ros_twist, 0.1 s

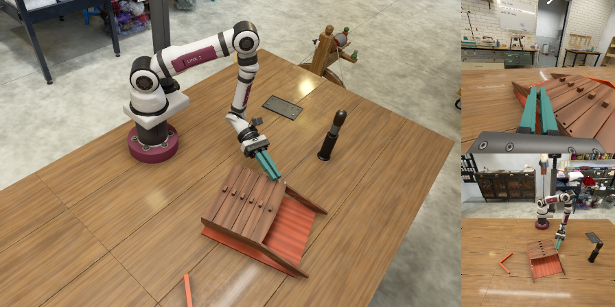R 420 121 90, 93 -32 -18, -33 -94 0, 6. Camera 682 -484 829, -41 56 -72, 75 65 8

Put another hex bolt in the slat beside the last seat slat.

twist: {linear: {x: 0.000, y: 0.000, z: -0.004}, angular: {x: 0.00, y: 0.00, z: 0.00}}
gripper: {position: 0.000}
